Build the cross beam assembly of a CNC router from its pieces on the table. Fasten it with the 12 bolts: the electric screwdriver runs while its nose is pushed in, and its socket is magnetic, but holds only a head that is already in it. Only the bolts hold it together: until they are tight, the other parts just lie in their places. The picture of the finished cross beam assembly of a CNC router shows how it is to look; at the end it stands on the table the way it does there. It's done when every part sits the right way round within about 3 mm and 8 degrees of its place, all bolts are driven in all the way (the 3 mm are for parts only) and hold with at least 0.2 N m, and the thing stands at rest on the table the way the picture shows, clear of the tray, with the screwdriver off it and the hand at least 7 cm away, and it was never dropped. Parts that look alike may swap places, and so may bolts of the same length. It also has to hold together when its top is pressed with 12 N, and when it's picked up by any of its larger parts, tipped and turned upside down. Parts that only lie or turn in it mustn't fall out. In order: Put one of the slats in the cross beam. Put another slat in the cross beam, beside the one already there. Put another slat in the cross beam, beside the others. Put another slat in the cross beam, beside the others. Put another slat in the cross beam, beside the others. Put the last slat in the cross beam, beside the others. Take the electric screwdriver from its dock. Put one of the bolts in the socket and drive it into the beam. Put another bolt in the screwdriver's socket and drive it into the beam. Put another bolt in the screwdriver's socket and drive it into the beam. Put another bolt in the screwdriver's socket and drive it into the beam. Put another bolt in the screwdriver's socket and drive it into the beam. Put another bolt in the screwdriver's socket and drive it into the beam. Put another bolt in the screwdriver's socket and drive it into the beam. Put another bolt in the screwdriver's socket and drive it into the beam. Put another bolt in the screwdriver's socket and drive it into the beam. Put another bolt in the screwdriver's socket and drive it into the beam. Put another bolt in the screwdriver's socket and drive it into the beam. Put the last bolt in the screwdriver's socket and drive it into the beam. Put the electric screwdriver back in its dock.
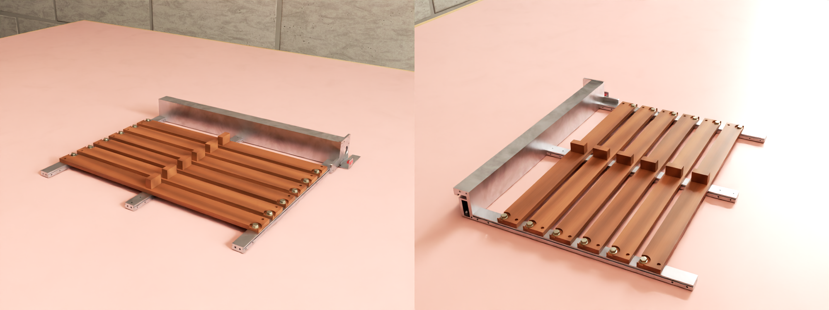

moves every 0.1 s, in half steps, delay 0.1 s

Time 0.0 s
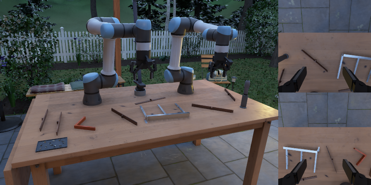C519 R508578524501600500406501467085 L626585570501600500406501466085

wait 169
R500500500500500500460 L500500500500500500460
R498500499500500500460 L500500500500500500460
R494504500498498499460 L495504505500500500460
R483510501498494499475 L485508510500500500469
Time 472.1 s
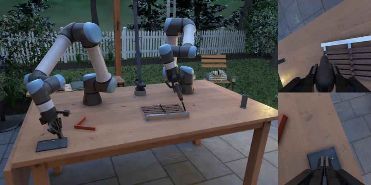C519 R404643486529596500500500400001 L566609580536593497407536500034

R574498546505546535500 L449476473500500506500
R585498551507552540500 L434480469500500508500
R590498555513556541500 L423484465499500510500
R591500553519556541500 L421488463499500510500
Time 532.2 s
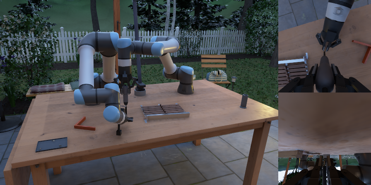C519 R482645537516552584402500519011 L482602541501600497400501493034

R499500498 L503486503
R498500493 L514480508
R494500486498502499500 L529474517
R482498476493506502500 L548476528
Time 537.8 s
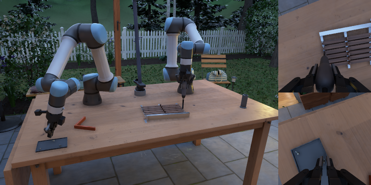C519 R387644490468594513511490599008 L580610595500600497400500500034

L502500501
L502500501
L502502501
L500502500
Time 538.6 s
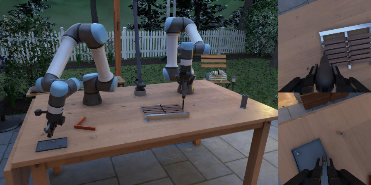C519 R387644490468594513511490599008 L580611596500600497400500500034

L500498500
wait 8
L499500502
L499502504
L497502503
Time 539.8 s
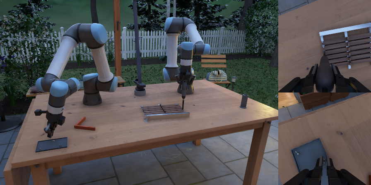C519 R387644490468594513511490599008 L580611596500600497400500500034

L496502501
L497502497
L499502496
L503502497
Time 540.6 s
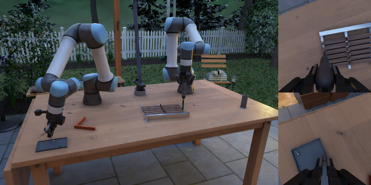C519 R387644490468594513511490599008 L580611596500600497400500500034

L499500502
L498502501501500498500
hold
L498502499
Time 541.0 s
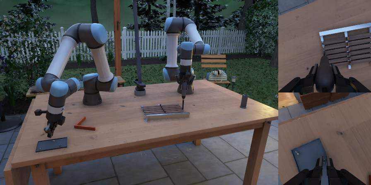C519 R387644490468594513511490599008 L580611596501600497400501500034

L501502498
hold
L502502501
hold
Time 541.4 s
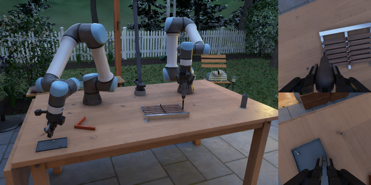C519 R387644490468594513511490599008 L580611595501600497400501500034

hold
hold
hold
hold
hold
hold
hold
hold
L500500500
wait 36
L502502501
R500502500 L502504501
R500508500500502500500 L500506500
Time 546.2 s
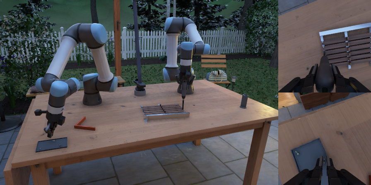C519 R387644490468594513511490599008 L580611596500600497400500500034

R500514500 L500508500
R500520500500502500500 L500508500
R501522502500504500500 L502510501
R501520502
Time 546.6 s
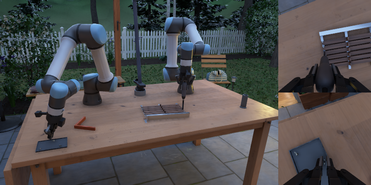C519 R387647490468594513512490599008 L580612595500600497400500500034

R500514500 L500508500
R501508498
R501504498
R500504500
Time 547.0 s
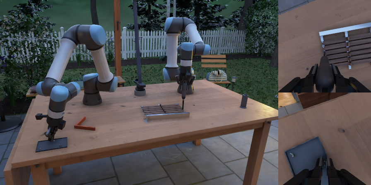C519 R387650490468594514513490599008 L580612595500600497400500500034

R500506500 L502508501
hold
R500504500500500500495
L499508502
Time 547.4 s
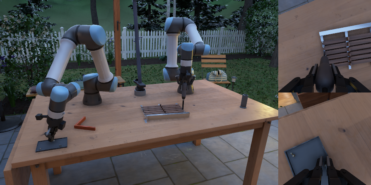C519 R387651490468594514513490599008 L580612595500600497400500500034

R499506502 L499510502
hold
hold
hold
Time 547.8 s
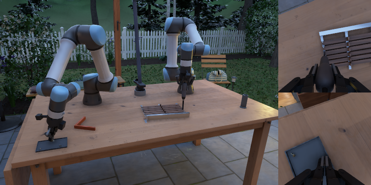C519 R387650490468594514513490599001 L580612596500600497400500500034

hold
hold
hold
L502510501
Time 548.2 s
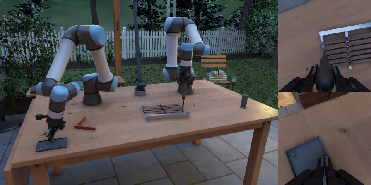C519 R387650490468594514513490599001 L580612596500600497400500500034

hold
R499504502 L499510502
R499502502
R500494500 L499510502
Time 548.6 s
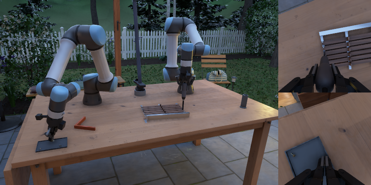C519 R387650490468594514513490599001 L580613596500600497400500500034

R500484500
R500474500
R500474500
R500482500
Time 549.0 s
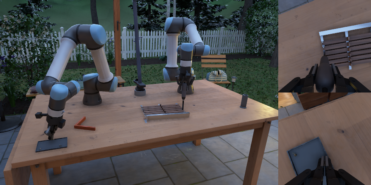C519 R387648490468594514513490599001 L580613596500600497400500500034

R500492500
R500498500
hold
hold
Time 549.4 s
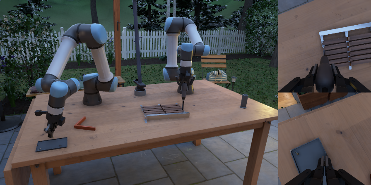C519 R387645490468594514513490599001 L580613596500600497400500500034

hold
L500508500
hold
hold
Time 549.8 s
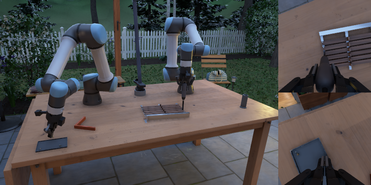C519 R387645490468594514513490599001 L580613596500600497400500500034

hold
hold
hold
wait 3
L502502501
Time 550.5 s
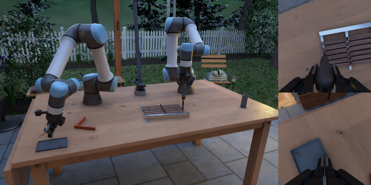C519 R387645490468594514513490599001 L580613596500600497400500500034

R499498502 L502494501
R503496503499498498500 L496494501499500496500
R509494507499496496500 L490500499500500492500
R525492513499488489500 L484500499501500488500
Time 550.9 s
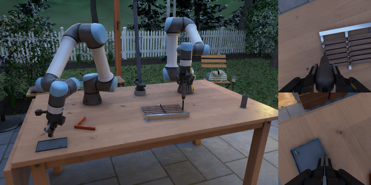C519 R387644491469594513512490599001 L579612596502600497400502500034

R542490520497480482500 L479500500501500484500
R562490532498470472500 L473500501500500479500
R578496541500462465500 L471502500500500477500
R589500546503458459500 L469504499500500477500
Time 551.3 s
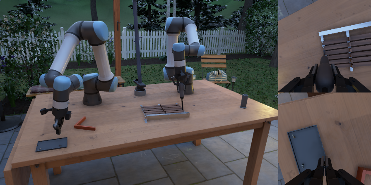C519 R398643496482598507493491599001 L574612596515599497401515500034

R594504548508456459500 L470504502500500477500
R598504549510454457500 L473504501500500479500
R600502550515454456500 L477502500499500483500
R602502550518454457500 L482498499500502485500
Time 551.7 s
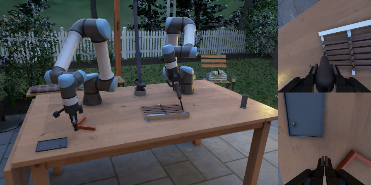C519 R419643507509599511458494591001 L568614596531595497405531499034

R605502549522454459500 L488496499501502490500
R605502547526456462500 L494492500
R603502546529456465500 L498490499
R605502549532456468500 L498492499
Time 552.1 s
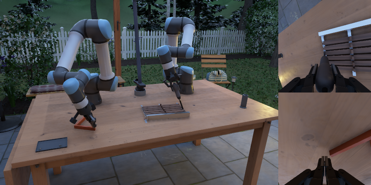C519 R441644517528590533429496571001 L566613596536593497407536500034

R608500550536456469500
R608502552537456473500 L500496500
R605508553538458476500
R598508549538460482500
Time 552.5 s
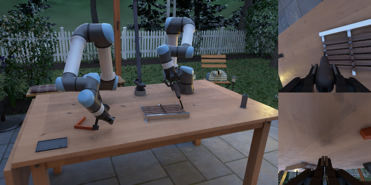C519 R464644528529572563410499543001 L566612595536593497407536500034

R583506543535466487500
R562502532527474491500
R538502519519484493500
R520502510512492495500
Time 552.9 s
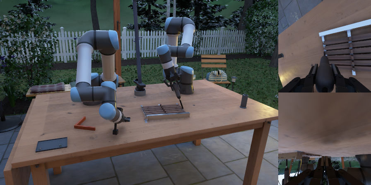C519 R480645536518555582402500521001 L566612595536593497407536500034

hold
R502500501
R501498498500500500500
R500500500
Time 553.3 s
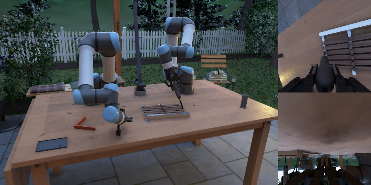C519 R482645537517551584402501519001 L566612595536593497407536500034

hold
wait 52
L498496499
L496490499
L493482496
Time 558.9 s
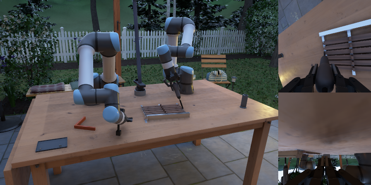C519 R482645537517551584402500519001 L566612595536593497407536500034

L483476487499498502500
L469474477499498504500
L452476465500500506500
L437480457500500508500
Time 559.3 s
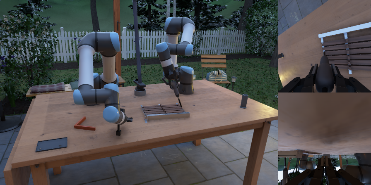C519 R482645537517551584402500519001 L562608593535594497406535499034

L425482449500498508500
L419486448501498511500
L419488448501500511500
L418486445499500512500
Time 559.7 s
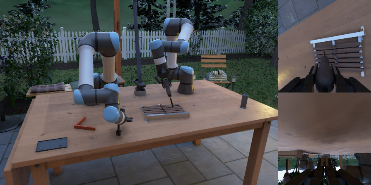C519 R482645537517551584402500519001 L546604582529596498404529499034

L418484445499498512500
L418486445499498512500
L420488446499500510500
L420488446499500510500
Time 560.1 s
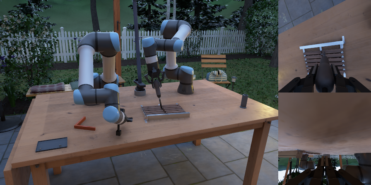C519 R482645537517552584402500519001 L529601571521598497402521498034

L420488446499500512500
L420490446499498512500
L420490444499498512500
L418488445499500512500
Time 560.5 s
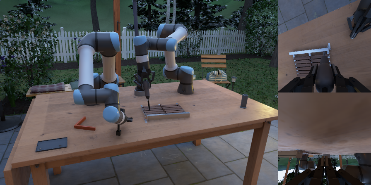C519 R482645537517552584402500519001 L511599559514599497401514497034

L417486447499500512500
L421490450499498510500
L426494454499498510500
L439502460498500508500
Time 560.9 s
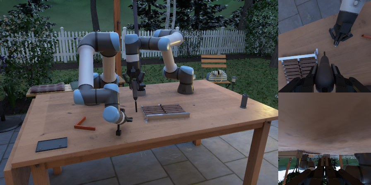C519 R482645537517552584402500519001 L493596548506600497400506496034

L454508470498500508500
L472516482
L486514490
L495510496
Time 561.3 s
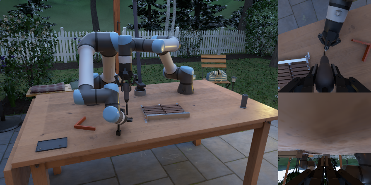C519 R482645537517552584402500519001 L483598541502600497400501496034

R500498500 L500504500
hold
hold
hold
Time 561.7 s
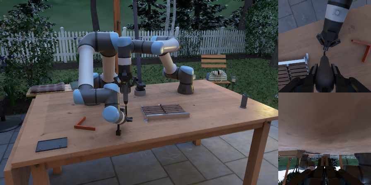C519 R482645537517551584402500519001 L482600541501600496400501496034

hold
hold
hold
hold
hold
hold
L500500500
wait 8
L498502499
L498504499
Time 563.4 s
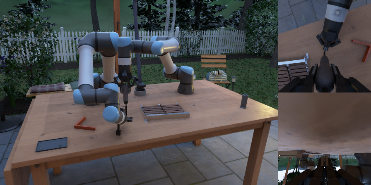C519 R482645537517551584402500519001 L482600540501600496400501496034

hold
L500500500
L500500500
L500502500
L500502500
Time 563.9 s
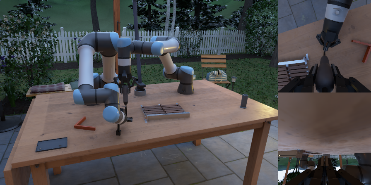C519 R482645537517551584402500519001 L482601540501600496400501496034

L500502500
L500498500
R500498500
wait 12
L498500499
L496500499
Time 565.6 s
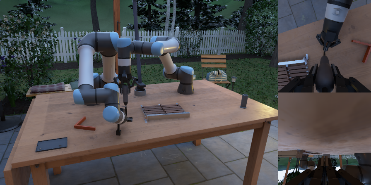C519 R482645537517552584402500519001 L482601540501600496400501496034

L494502498
L497500497
L501500496499500502500
L504496499
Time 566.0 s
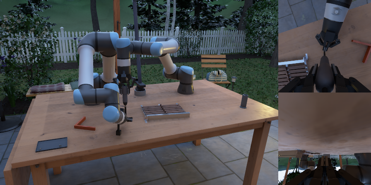C519 R482645537517552584402500519001 L481602540502600497400502496034

L503496503
L500496506
L496498505
L496498501
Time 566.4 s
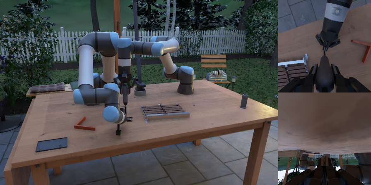C519 R482645537517551584402500519001 L482602540501600496400500496034

L497498497
hold
L501498498499492502500
L501496498499474502500
